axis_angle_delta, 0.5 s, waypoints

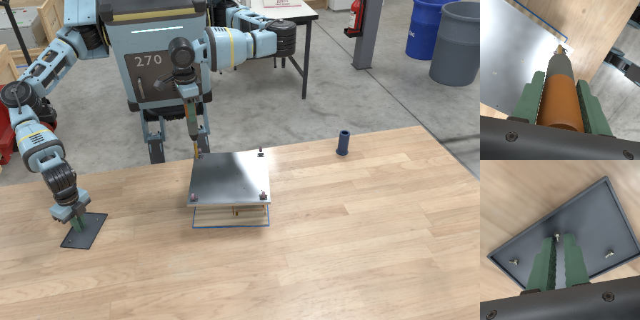R 526 -335 15, 0 0 -100, -78 63 0, 11. L 391 67 293, 0 0 -100, -98 -19 0, 34. Base. Camera 1445 56 927, -77 12 -62, 18 98 -4

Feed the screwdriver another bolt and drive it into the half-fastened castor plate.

right position: 0.0 0.0 -0.2; rotation: -0.89 -0.36 -0.26 0.1; gripper: 0.0
left position: 0.0 0.0 -0.7; rotation: -0.85 0.49 0.20 0.2; gripper: 0.1
base: 0.0 0.0 0.0
